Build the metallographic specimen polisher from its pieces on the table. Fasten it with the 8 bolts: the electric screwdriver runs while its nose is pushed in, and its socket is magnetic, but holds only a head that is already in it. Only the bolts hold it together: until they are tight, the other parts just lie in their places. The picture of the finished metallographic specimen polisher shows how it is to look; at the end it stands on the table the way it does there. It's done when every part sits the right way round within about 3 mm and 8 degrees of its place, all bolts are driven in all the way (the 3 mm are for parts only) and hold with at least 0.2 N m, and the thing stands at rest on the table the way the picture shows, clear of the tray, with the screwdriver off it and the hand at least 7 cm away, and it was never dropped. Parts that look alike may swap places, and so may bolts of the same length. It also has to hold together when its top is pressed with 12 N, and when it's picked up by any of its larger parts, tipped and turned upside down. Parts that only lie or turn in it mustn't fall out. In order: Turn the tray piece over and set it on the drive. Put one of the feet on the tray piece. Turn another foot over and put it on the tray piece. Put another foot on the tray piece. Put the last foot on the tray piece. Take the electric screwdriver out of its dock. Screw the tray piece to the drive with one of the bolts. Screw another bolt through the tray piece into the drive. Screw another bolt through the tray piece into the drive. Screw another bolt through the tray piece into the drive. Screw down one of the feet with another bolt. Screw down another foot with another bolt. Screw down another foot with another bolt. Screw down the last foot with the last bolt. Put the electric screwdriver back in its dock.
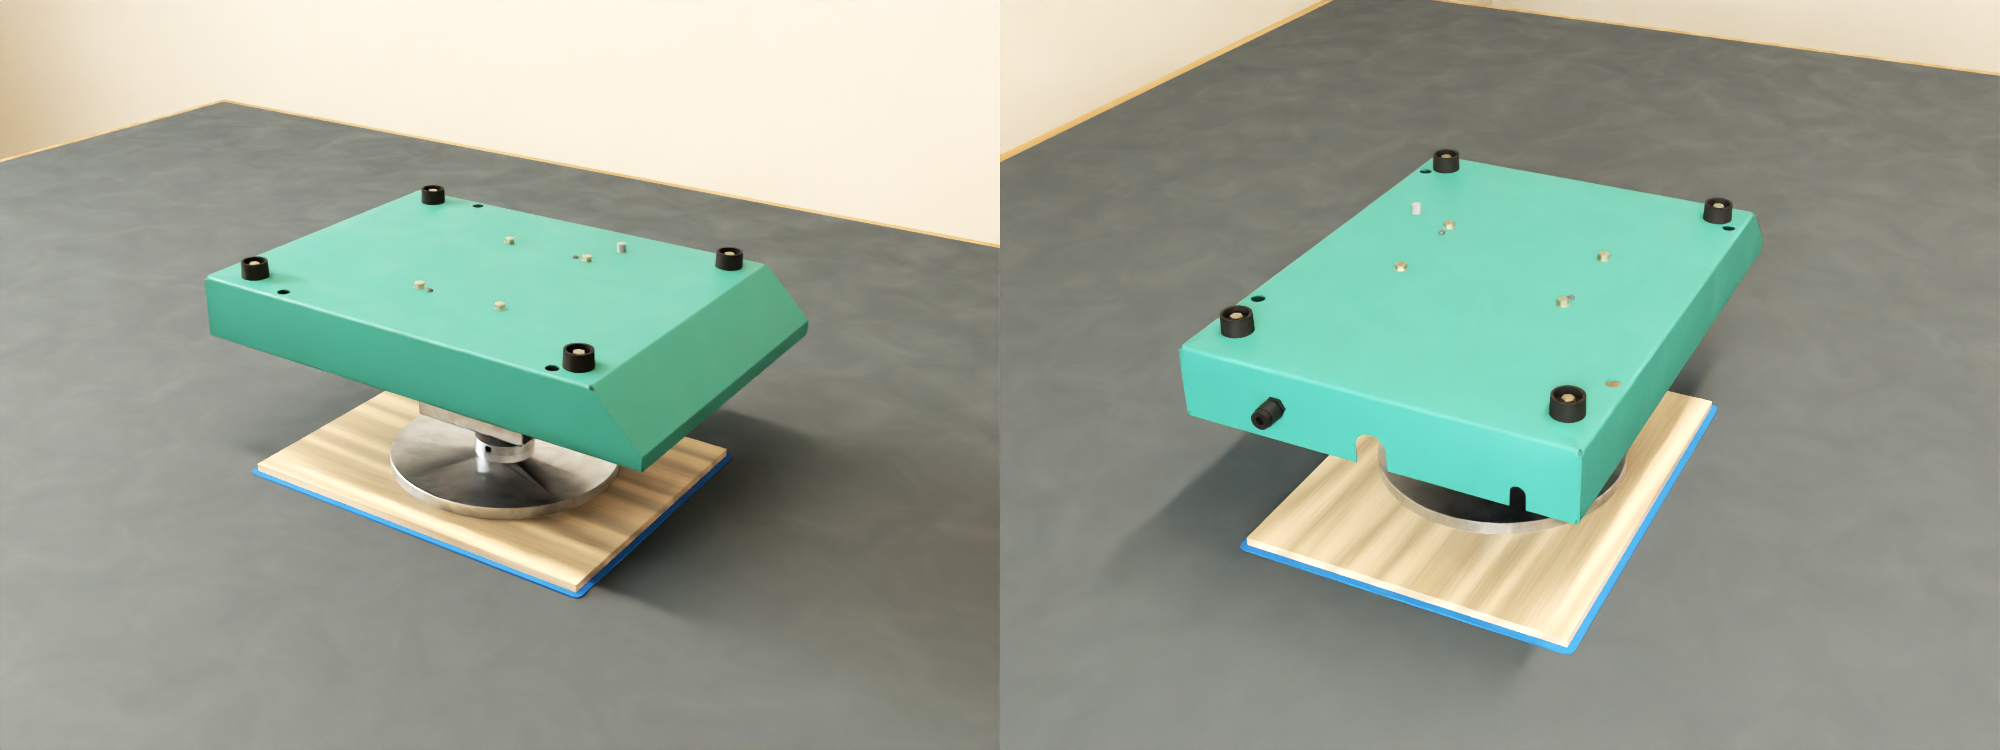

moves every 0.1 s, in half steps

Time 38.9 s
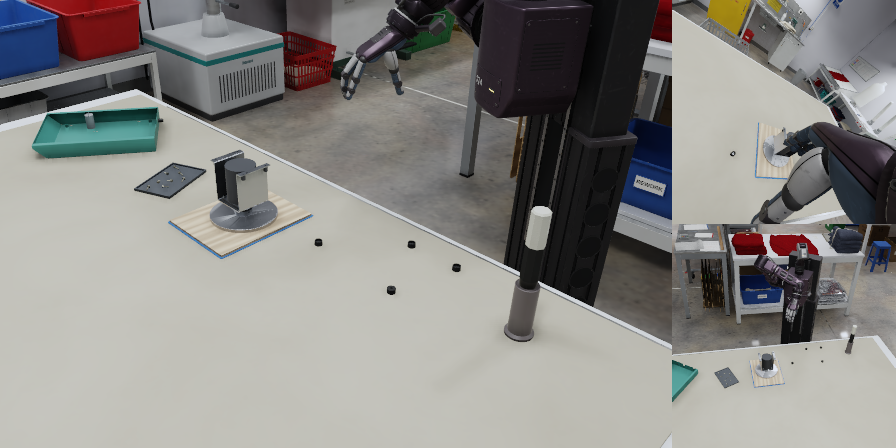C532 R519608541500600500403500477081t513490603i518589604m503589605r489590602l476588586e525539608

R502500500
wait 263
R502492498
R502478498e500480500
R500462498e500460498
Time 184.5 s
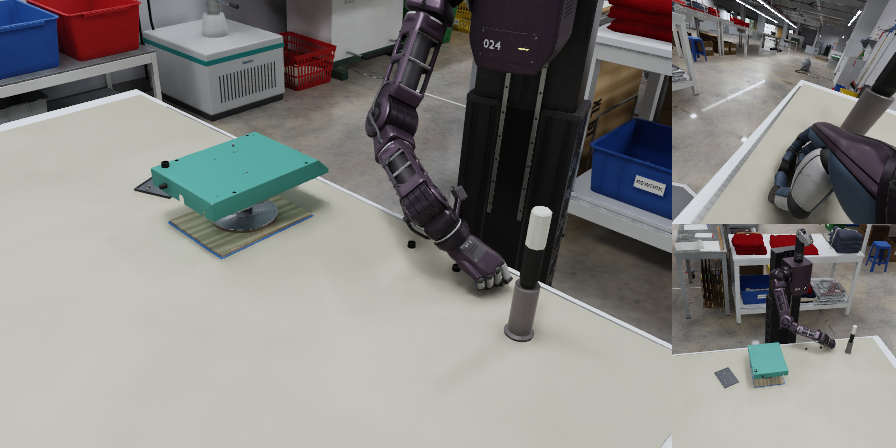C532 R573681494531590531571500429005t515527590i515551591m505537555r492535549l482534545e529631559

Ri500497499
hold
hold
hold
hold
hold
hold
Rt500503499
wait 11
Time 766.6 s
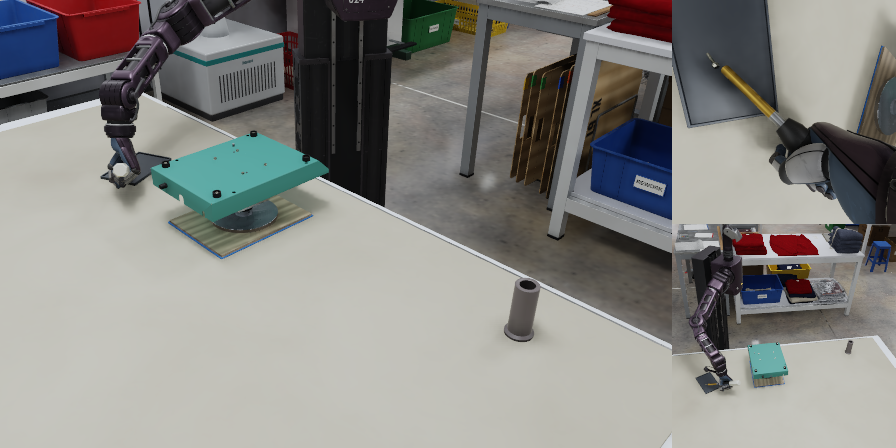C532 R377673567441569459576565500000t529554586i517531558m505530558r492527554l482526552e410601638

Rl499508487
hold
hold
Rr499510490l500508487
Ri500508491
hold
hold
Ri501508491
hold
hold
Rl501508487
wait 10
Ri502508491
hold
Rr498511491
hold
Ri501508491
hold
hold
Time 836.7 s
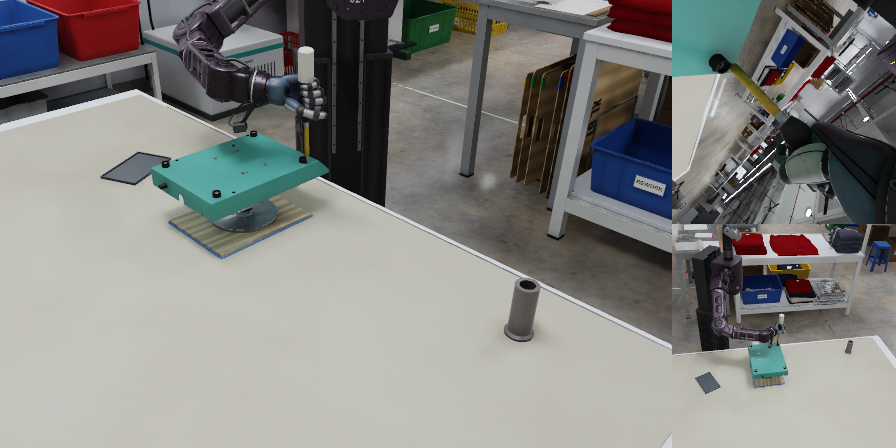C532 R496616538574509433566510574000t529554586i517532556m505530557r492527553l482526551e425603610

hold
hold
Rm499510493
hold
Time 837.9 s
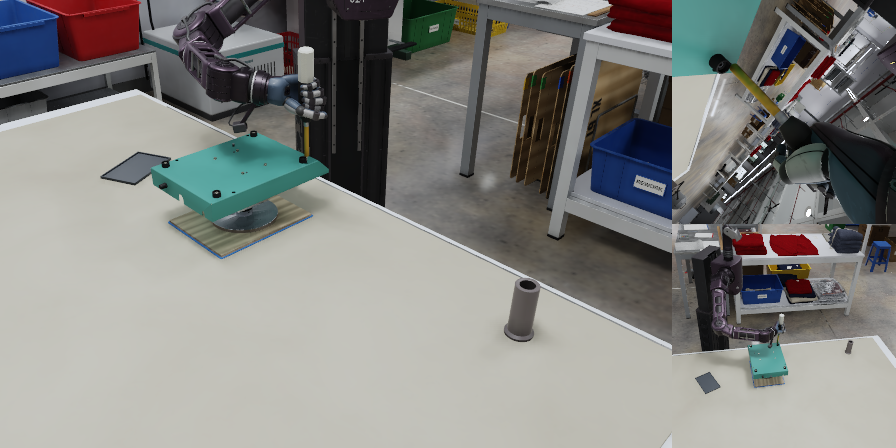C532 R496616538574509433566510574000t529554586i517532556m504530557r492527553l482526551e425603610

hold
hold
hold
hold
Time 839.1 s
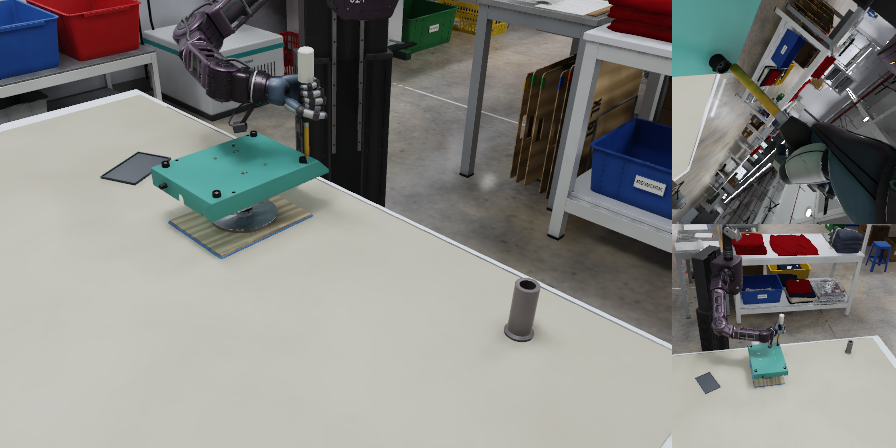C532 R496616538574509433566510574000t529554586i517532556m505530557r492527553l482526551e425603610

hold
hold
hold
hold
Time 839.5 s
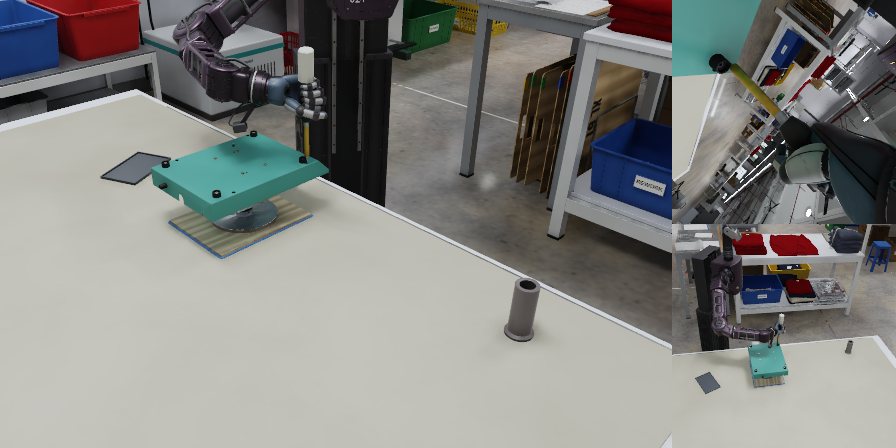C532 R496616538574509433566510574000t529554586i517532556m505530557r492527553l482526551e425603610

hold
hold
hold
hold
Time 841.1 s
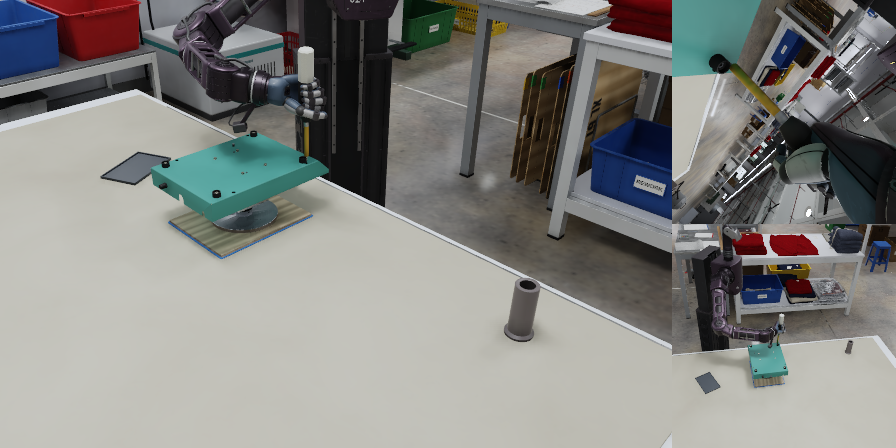C532 R496616538574509433566510574000t529554586i517532556m505530557r492527553l482526551e425603610

hold
hold
hold
hold
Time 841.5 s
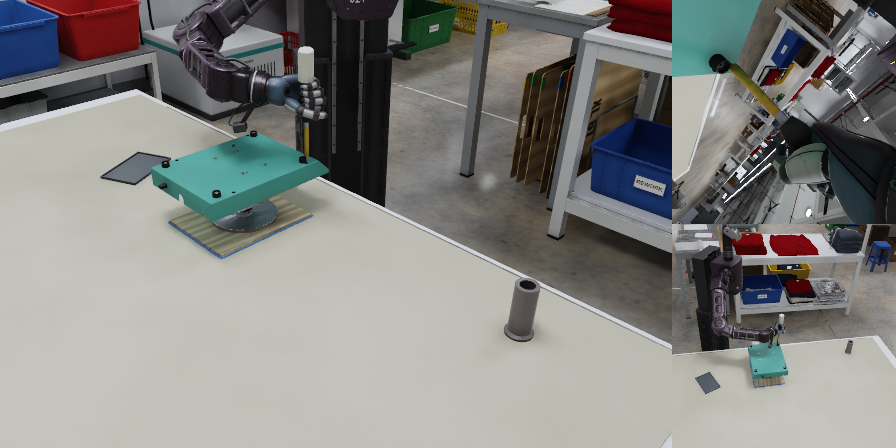C532 R496616538574509433566510574000t529554586i517532556m505530557r492527553l482526551e425603610

hold
hold
hold
hold
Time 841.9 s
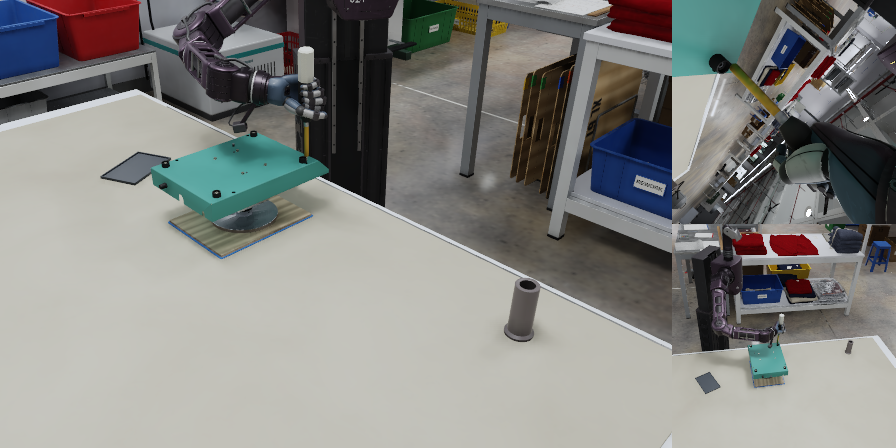C532 R496616538574509433566510574000t529554586i517532556m505530557r492527553l482526551e425603610

hold
Rr499510492
hold
hold
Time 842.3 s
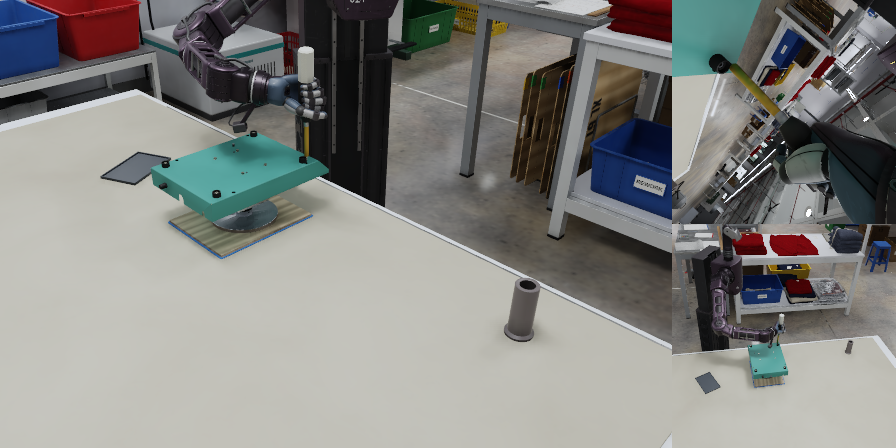C532 R496616538574509433566510574000t529554586i517532556m505530557r492527553l482526551e425603610

hold
hold
R497504494
R499502494
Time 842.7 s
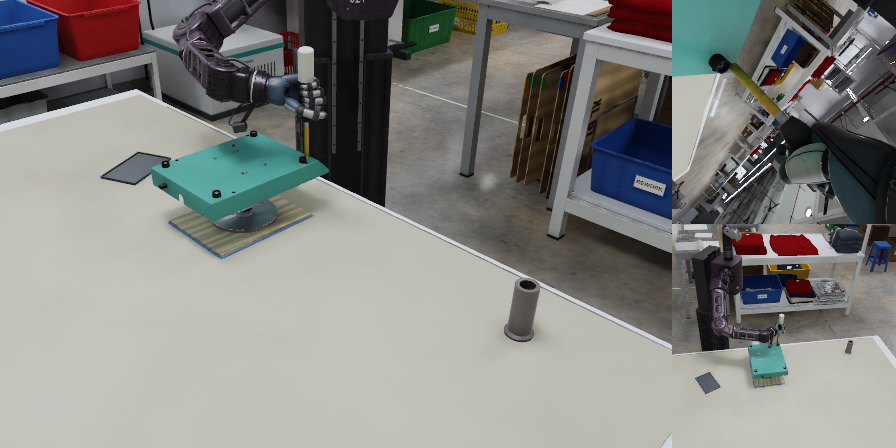C532 R496616538574509433566510574000t529554586i517532556m505530557r492527553l482526551e425603610

R500500496
hold
R500502498
R500500500
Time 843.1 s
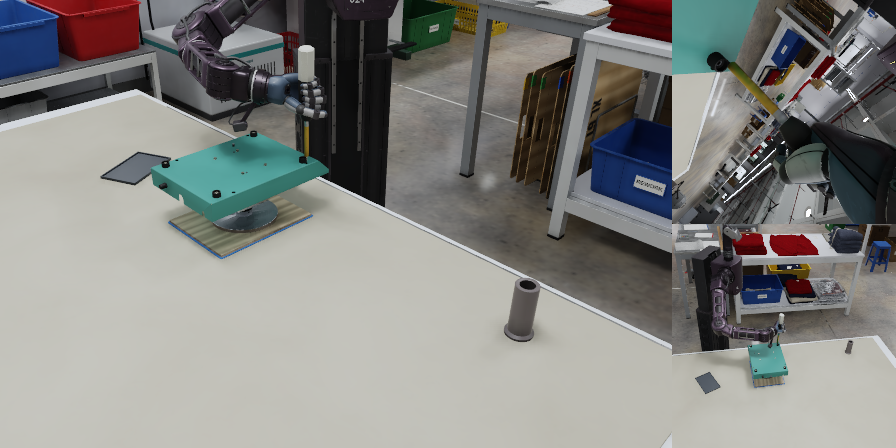C532 R496616538574509433566510574000t529554586i517532556m505530557r492527553l482526551e425603610

R502500502
hold
R502502502
R502500504
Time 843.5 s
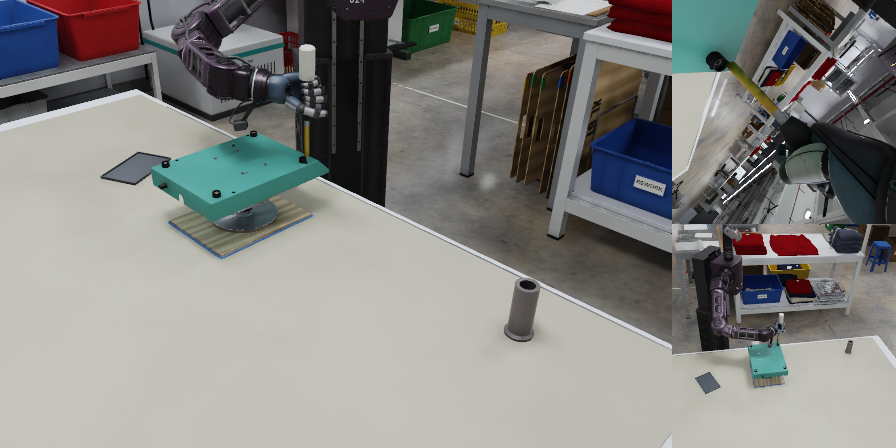C532 R496616538574509433566511574000t529554586i517532556m505530557r492527553l482526551e425603611

hold
hold
hold
hold
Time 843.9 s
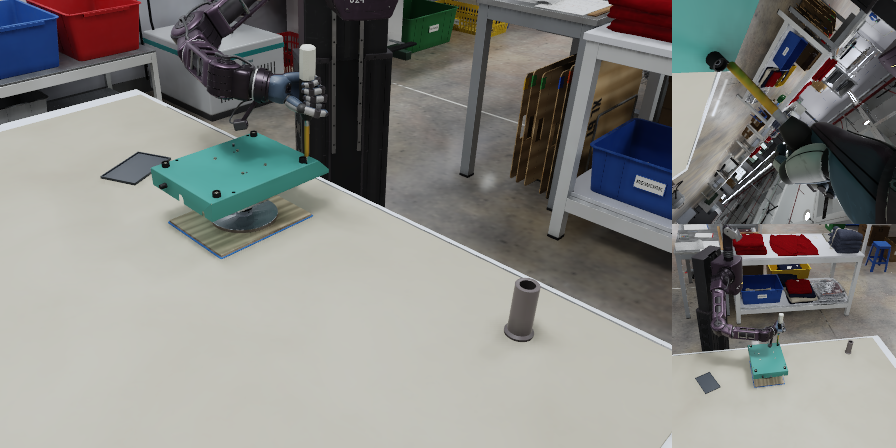C532 R496616539574508433566512575000t529554586i517532556m505530557r492527553l482526551e424603611

hold
Rm499510494
hold
hold
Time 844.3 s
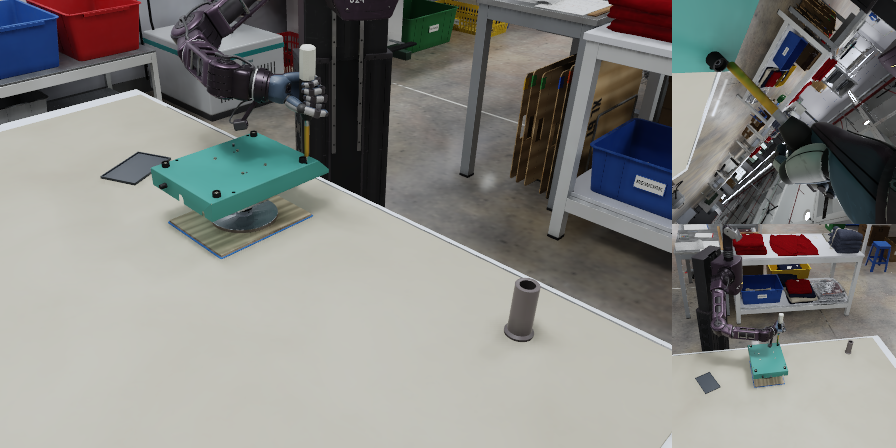C532 R496616539574508433566512575000t529554586i517532556m504531557r492527553l482526551e424603611

hold
Rm500510493
hold
hold
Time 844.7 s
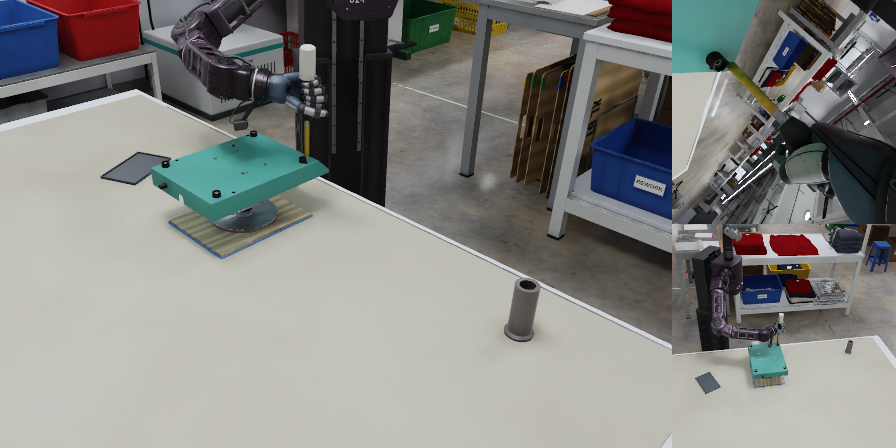C532 R496616539574508433566512575000t529554586i517532556m504530557r492527553l482526551e424603611

hold
hold
Rr499511493
hold
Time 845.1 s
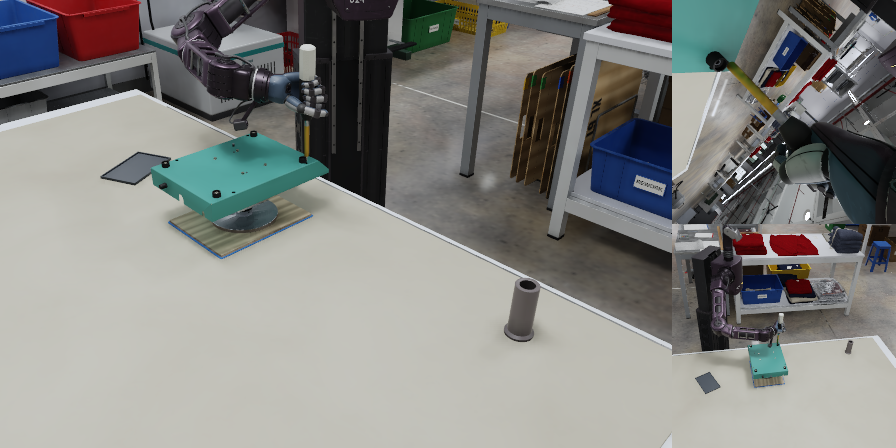C532 R496616539574508433566512575000t529554586i517532556m504530557r492527553l482526551e424603611

hold
hold
hold
Rr499510492l500507489
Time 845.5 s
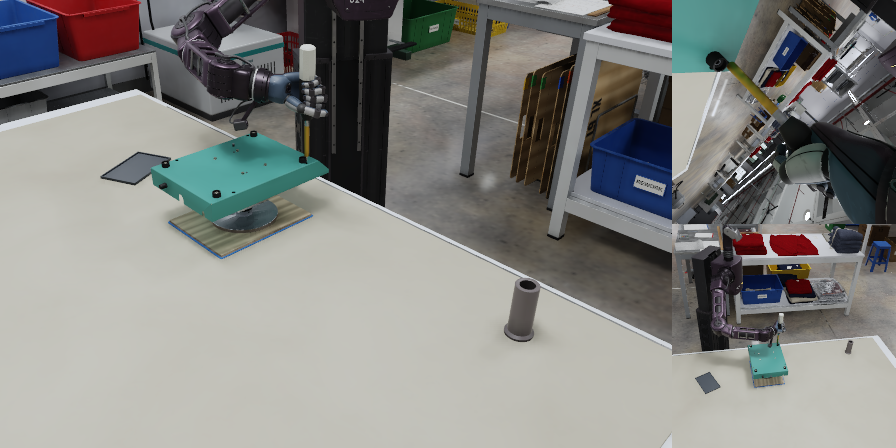C532 R496616539574508433566512575000t529554586i517532556m504530557r492527553l482526551e424603611

hold
hold
hold
hold
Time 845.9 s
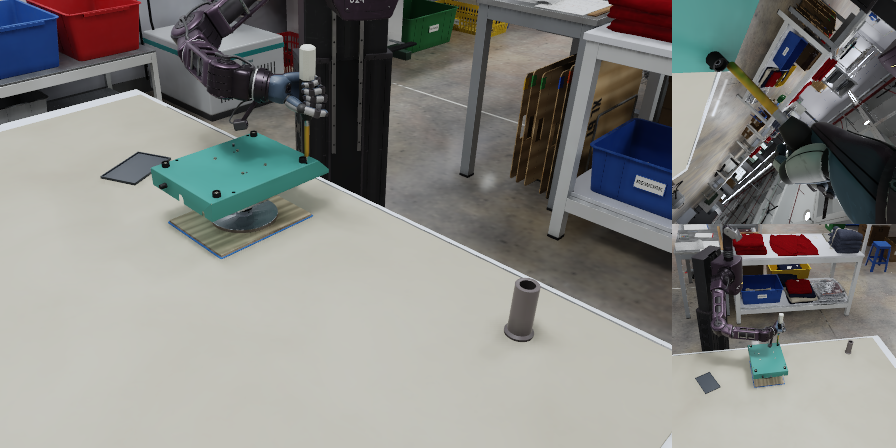C532 R496616539574508433566512575000t529554586i517532556m504530557r493527553l481526551e424603611

hold
hold
hold
hold
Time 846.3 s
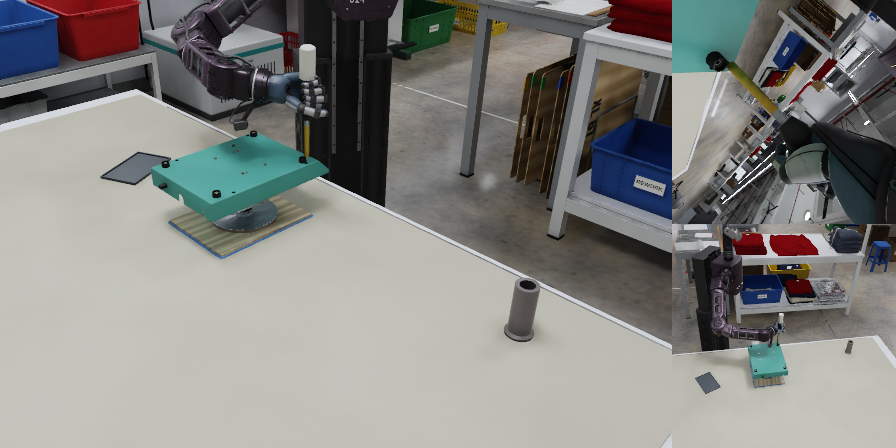C532 R496616539574508433566512575000t529554586i517532556m504530557r493527553l481526551e424603611

Rm500509493r498510492
hold
hold
hold
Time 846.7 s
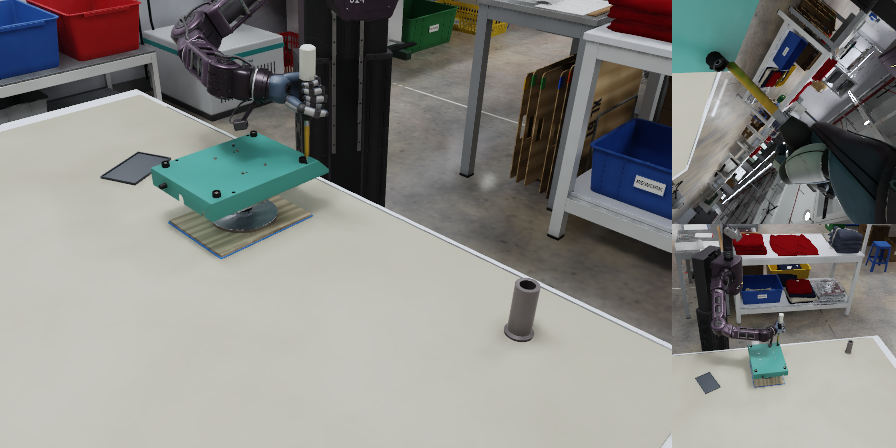C532 R496616539574508433566512575000t529554586i517532556m505530557r492527553l481526551e424603611

hold
R502500502
hold
R502498504m500510493
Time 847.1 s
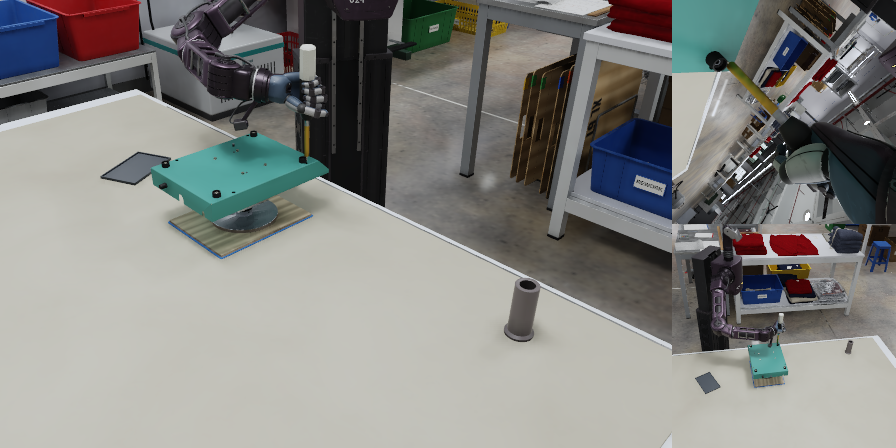C532 R497616539574508433566512575000t529554586i517532556m505530557r492527553l481526551e424603611

hold
R502496504i501506490
hold
R502494502r499511492
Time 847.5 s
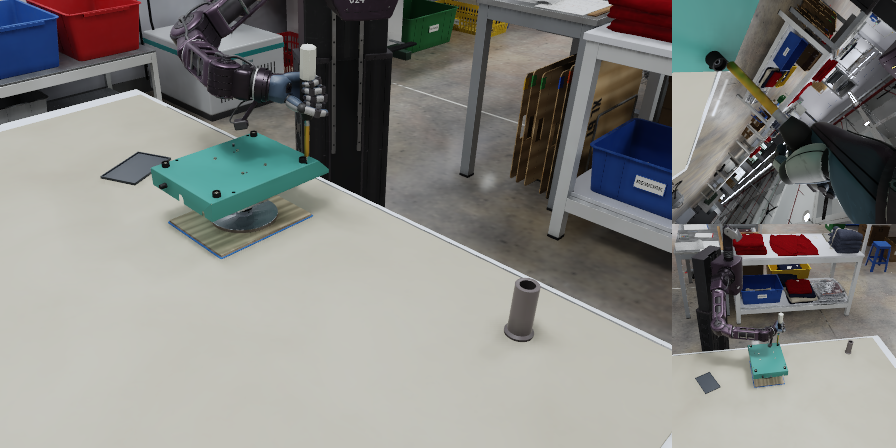C532 R497616539574508434565513575000t529554586i517532556m505530557r492527553l481526551e424603611

R502492502
R502490502i500506490
R502488502
R502490504
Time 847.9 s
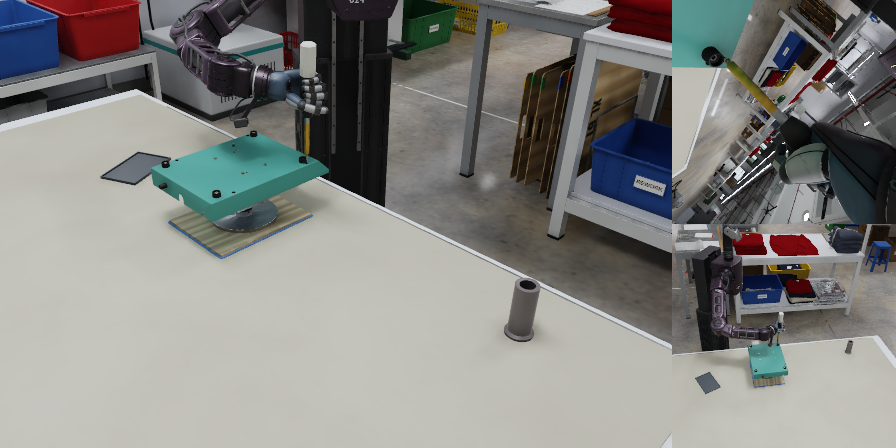C532 R497614539574508434565513575000t529554586i517532556m505530556r492527553l481526551e424602611

R502488502
R500488502
R502488502
R502490502l500508489
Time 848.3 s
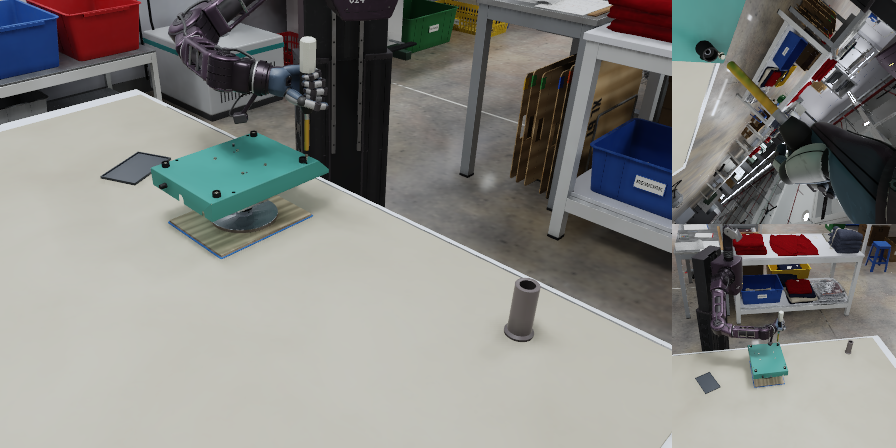C532 R497612539574508434565513575000t529554586i517532556m505530556r492527553l481526551e423601611

R502492502
R502494504
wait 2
R500498502m499510494
Rr499511493
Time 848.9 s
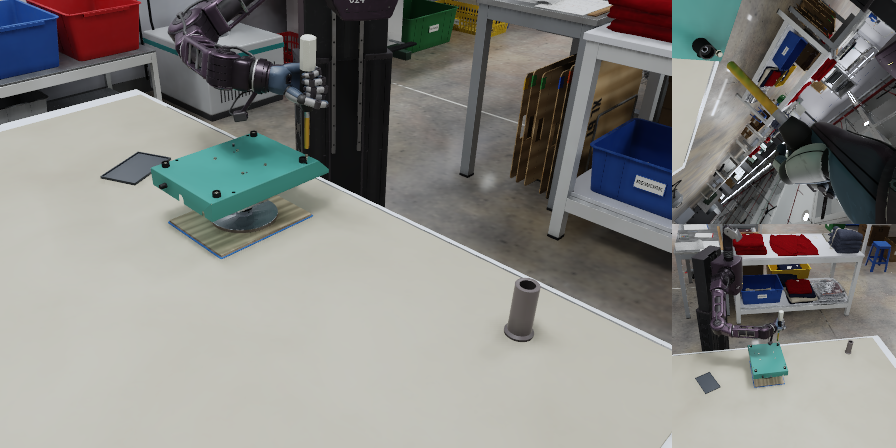C532 R497611539574508434565513575000t529554586i517532556m505530557r492527553l482526551e423601611

Ri500506491
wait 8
Rr498510492
hold
Rm500510493
hold
hold
hold
hold
Rl501508488
hold
Rr499510492
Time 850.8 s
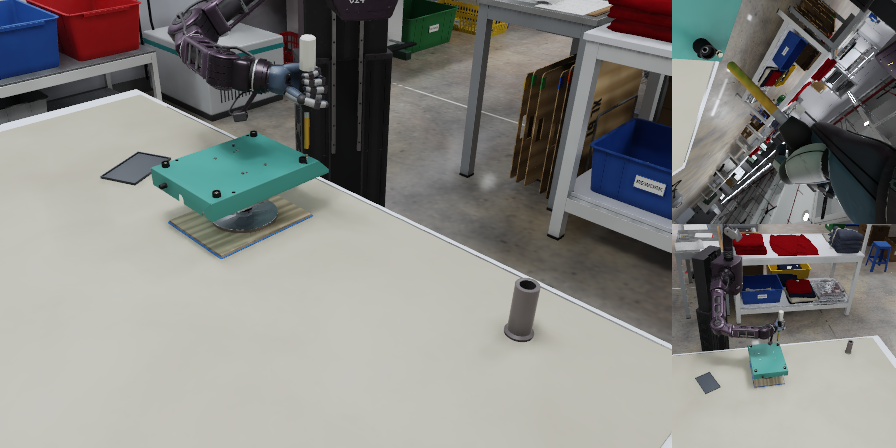C532 R497611539574508434565513575000t529554586i517532556m505530557r492527553l482526551e423601611

hold
hold
Rl500508489
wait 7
Rr499511493l499508489
hold
hold
R500498500500510502500
R496498498498526502500
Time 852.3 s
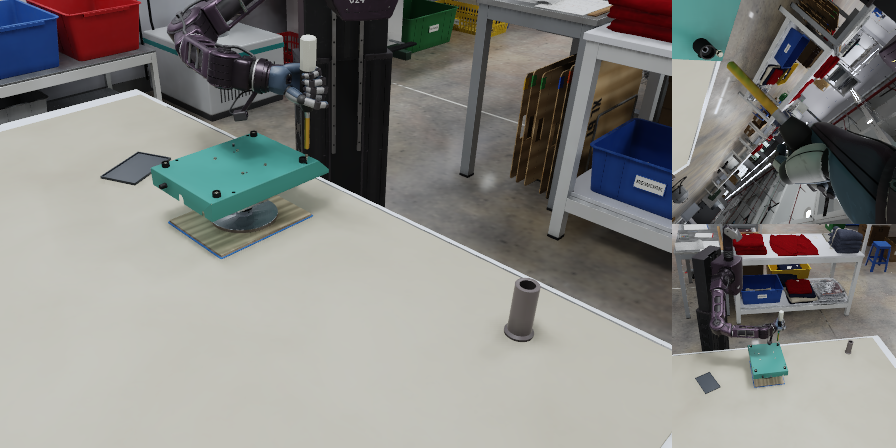C532 R497611538573508432567513573000t529554586i517532556m505530557r493527553l481526551e423601611

R492498499498536502500
R490500501498538502500
R490500501496536502500l500508489
R492500499496536502500
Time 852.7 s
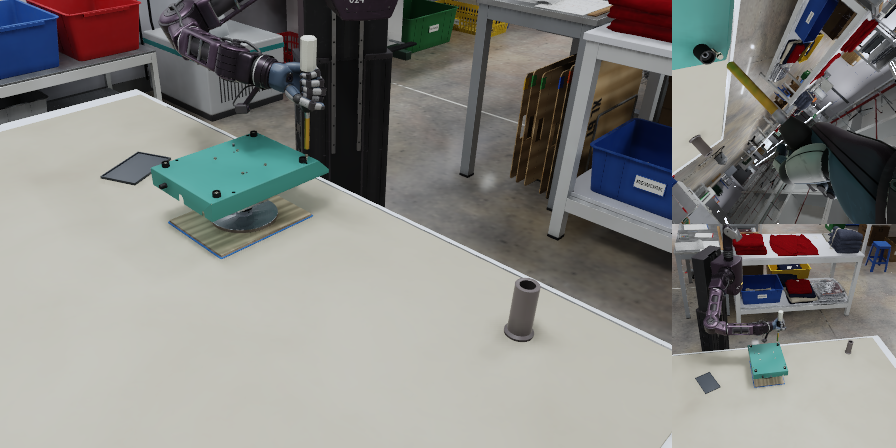C532 R493612537549507413586515549000t529554586i517532556m505530557r493527553l481526551e417598618

R492498499498538502500
R492498501498538500500
R492498503498536500500
R492500503498536500500
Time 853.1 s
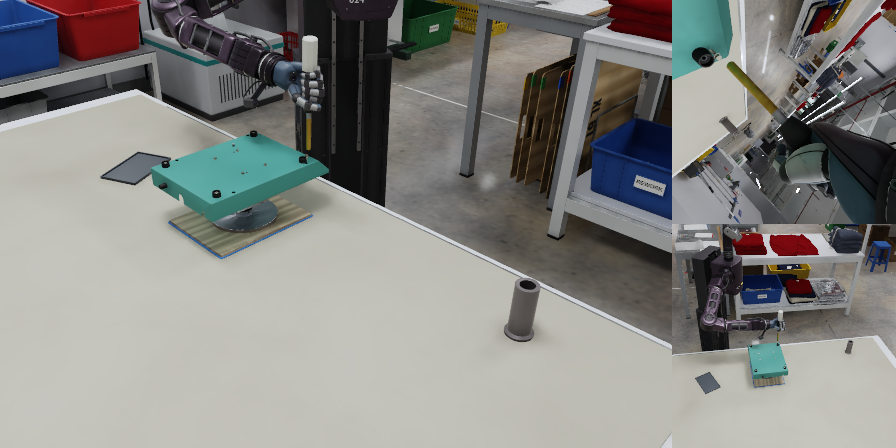C532 R491612537524505403596516524000t529554586i517532556m505530557r493527553l481526551e413591619

R488500501498538500500r498510492
R486502501500538500500i500507492m499510493
R488504503502538502500
R490504505502538502500
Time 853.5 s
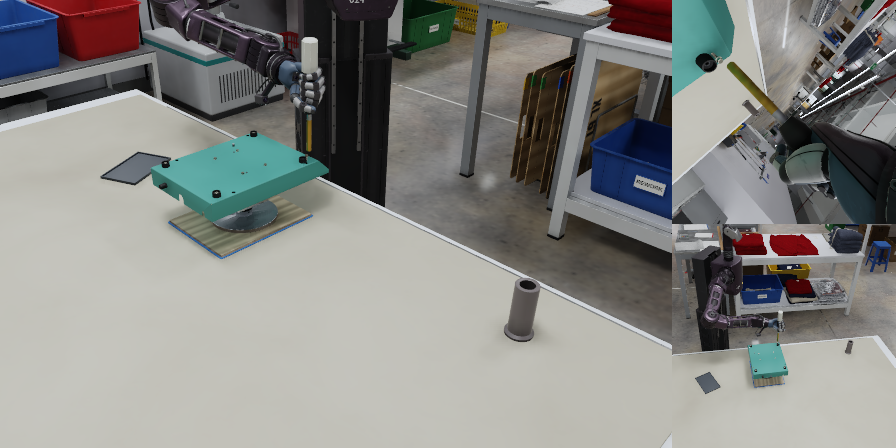C532 R487613537496505400599516497000t529554586i517532557m504530557r492527553l481526551e413585616

R490504505500538502500
R490504505500536500500
R494502505500524500500
R500498502500510500500
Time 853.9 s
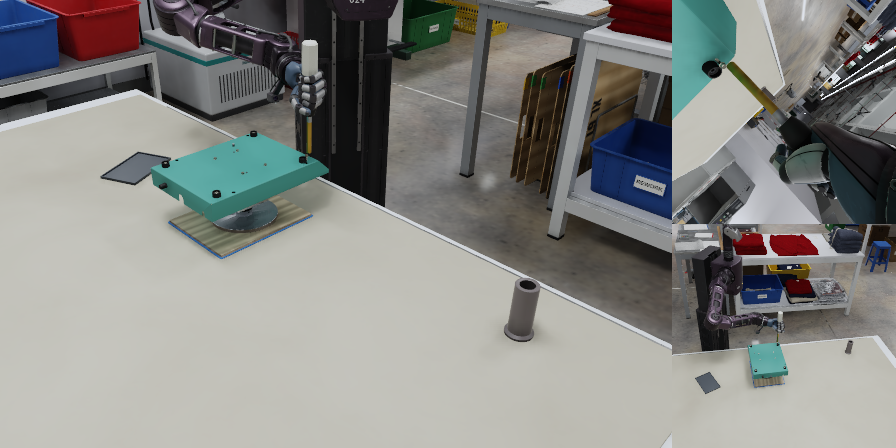C532 R484614537475505403596517477000t529554586i517532557m504530557r492527553l481526551e415588613

hold
Ri500506491l501508490
R502498502
hold
hold
Rm500510493
hold
Ri501506491
Rl500508489
hold
Rr499510493
hold
hold
hold
Ri500506491
Rr499510492
Rl499507490
Rm500510494
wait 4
Rl500508489
hold
hold
Rl500507489
Rm500509493
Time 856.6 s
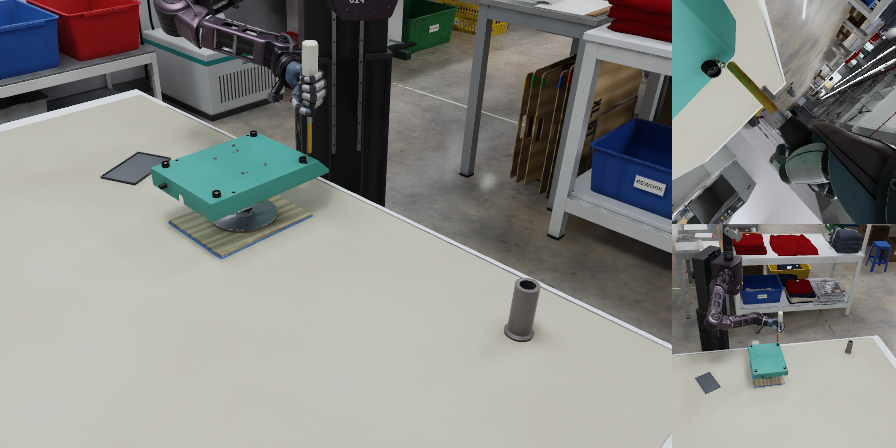C532 R484614537475505403596516476000t529554586i517532557m505531557r493527553l481526551e416589613

hold
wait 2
Rm499510493l501508489
R500498502502500500500r498510492
R498500500
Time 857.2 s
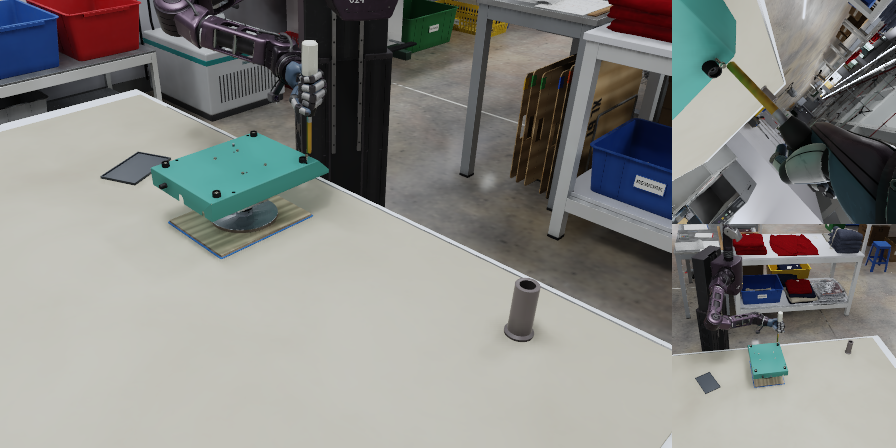C532 R484614537475505403596517476000t529554586i517532557m504530557r492527553l482526551e416589613

R496500498
R496500498l499509489
R496502498
hold
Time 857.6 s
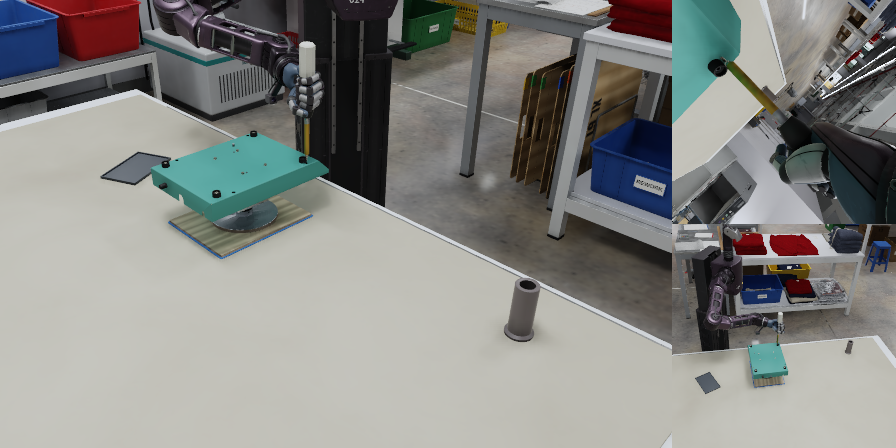C532 R483614536475505403596517476000t529554586i517532557m504530557r492527553l482526551e415588614

R500500502
R502500502
R502502502
hold
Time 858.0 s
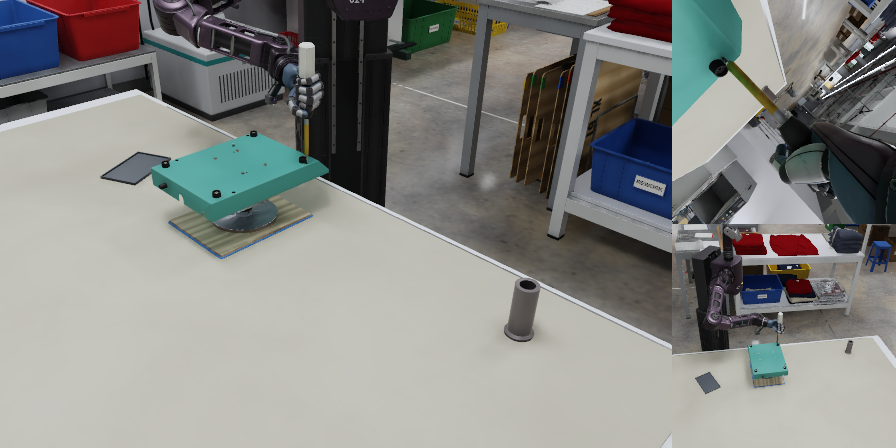C532 R483615537475505403596516476000t529554586i517532557m504530557r492527553l482526551e415588614

R502504502
hold
hold
Rr499511493
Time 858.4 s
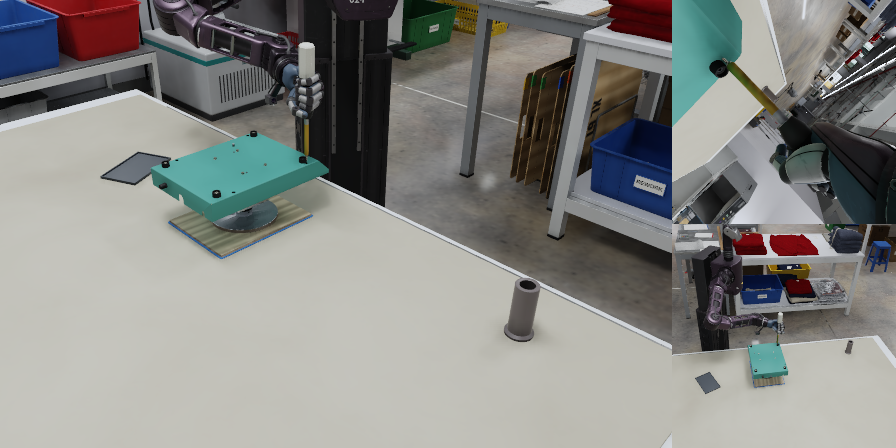C532 R483615536475506403596516476000t529554586i517532557m504530557r492527553l482526551e415588614

hold
hold
hold
Rm500510494
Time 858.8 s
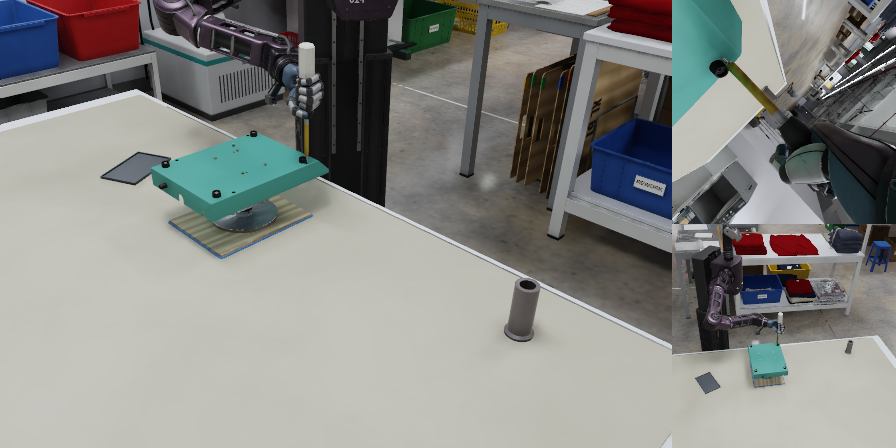C532 R483615536475506403596516476000t529554586i517532557m504530557r492527553l482526551e415588614

hold
hold
Rr499510492
hold
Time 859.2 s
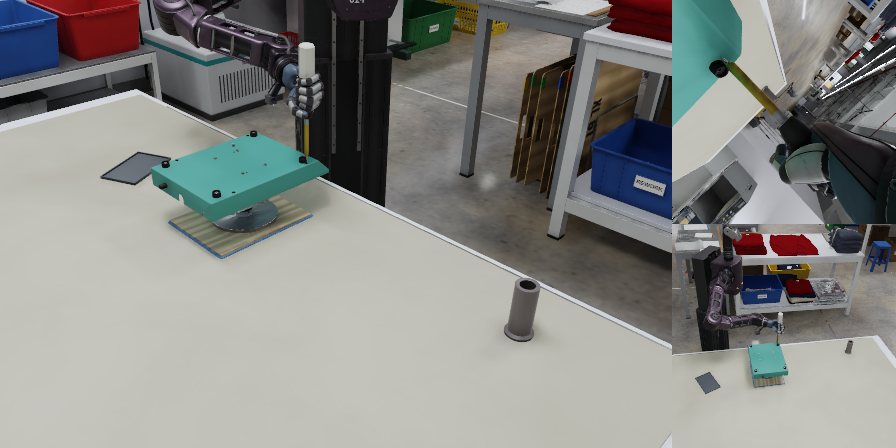C532 R483615537475506403596516476000t529554586i517532557m505531557r492527553l481526551e415588614

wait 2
R502502502
hold
R502502502500500500500
hold
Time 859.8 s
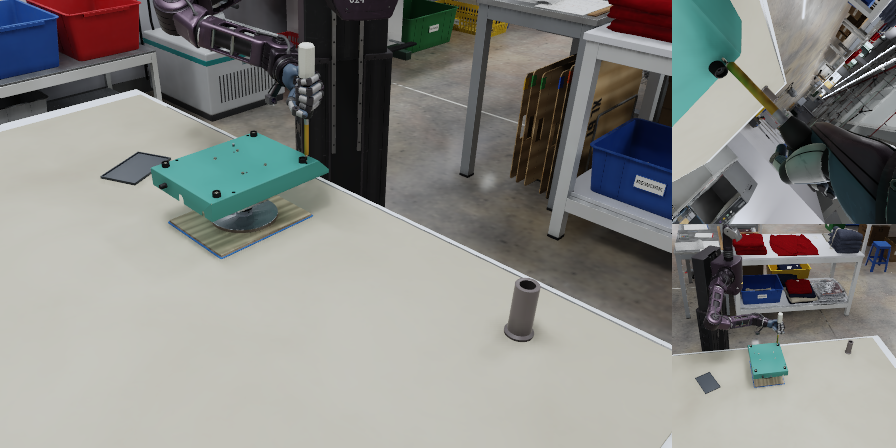C532 R483615536475506403596516476000t529554586i517532557m505531557r492527553l481526551e415588614

Rm500509493
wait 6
Rr498510492
hold
hold
hold
hold
hold
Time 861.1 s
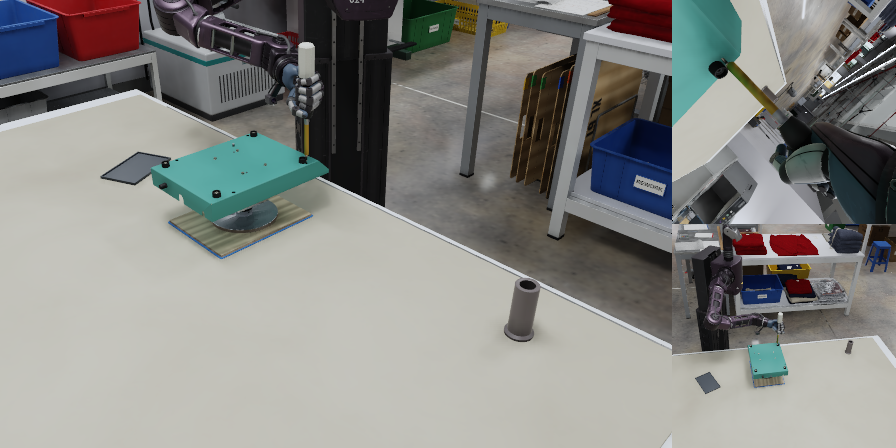C532 R483615536475506403596516476000t529554586i517532557m505530557r492527553l481526551e415588614

hold
R502500502m499510493
R502498502
R500498502
hold
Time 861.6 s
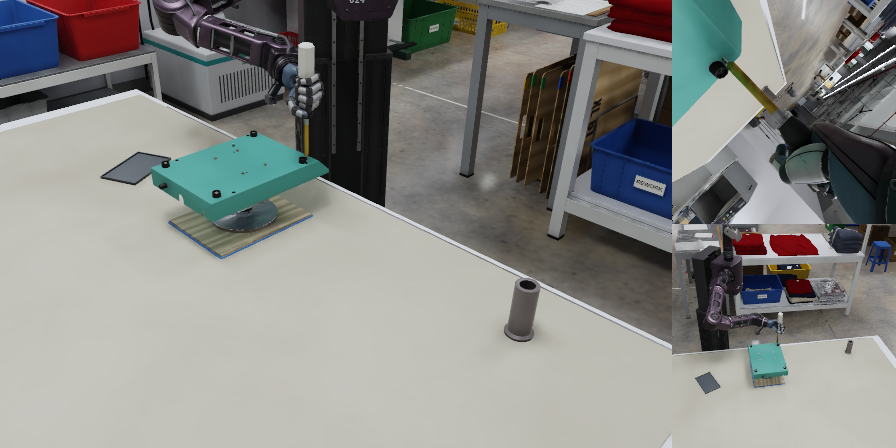C532 R483615537475506403596516476000t529554586i517532557m504530557r492527553l481526551e415588614

R500498504r499510493
hold
hold
hold
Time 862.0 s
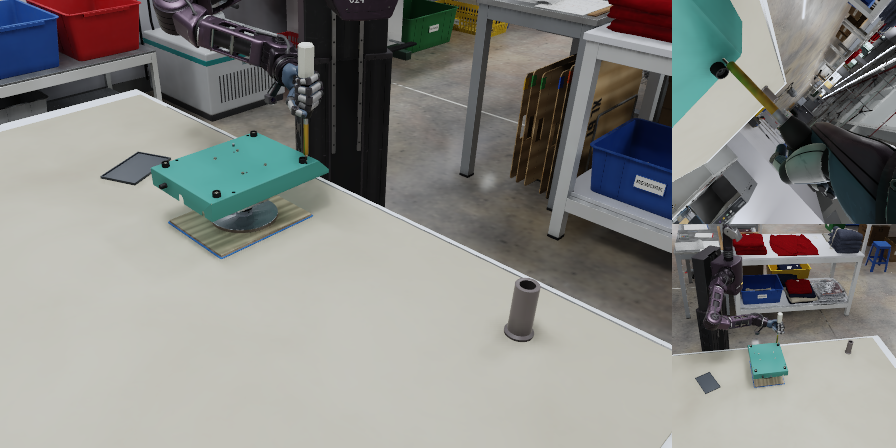C532 R482615537475506403596516476000t529554586i517532557m504530557r492527553l481526551e415588614

hold
hold
Rr499510492
Rm500510494
hold
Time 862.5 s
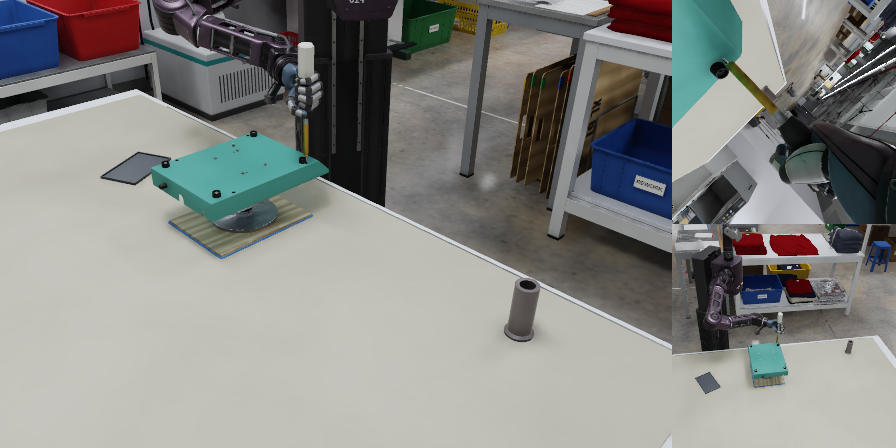C532 R482615537475506403596516476000t529554586i517532557m504530557r492527553l482526551e415588614

hold
hold
hold
hold
hold
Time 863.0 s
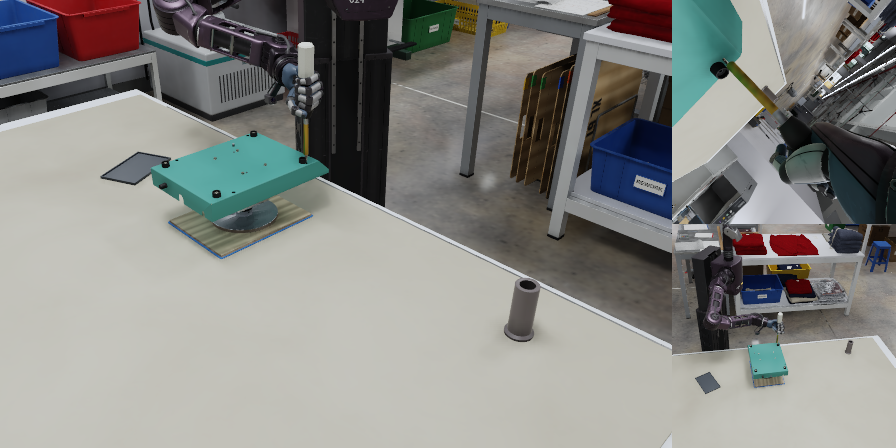C532 R482615537475506403596516476000t529554586i517532557m505531557r492527553l482526551e415588614

hold
hold
hold
hold
Rm500510493
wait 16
R502500502
hold
